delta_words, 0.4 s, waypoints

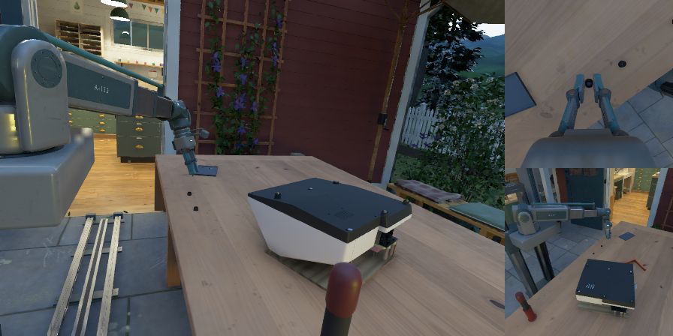R -195 331 1097, 36 93 -11, -30 0 -95, 14. Base. Camera 1163, 3 26 96, 100 -10 0

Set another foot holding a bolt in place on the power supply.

R right 133 up 67 near 61 cw 23 close 5
